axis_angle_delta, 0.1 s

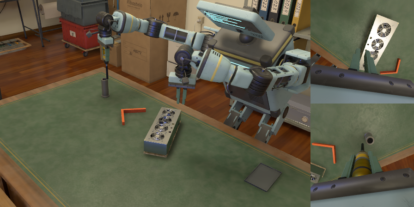R 540 -595 248, 3 -1 -100, -27 -96 0, 32. L 580 -11 231, 0 -1 -100, 57 -82 1, 12. Base. Camera 1561 817 918, -62 -62 -48, -72 70 2

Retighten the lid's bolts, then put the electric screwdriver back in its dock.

right position: -0.9 -2.9 0.7; rotation: -0.02 -0.02 -1.00 11.2; gripper: 0.0
left position: 0.0 0.0 0.0
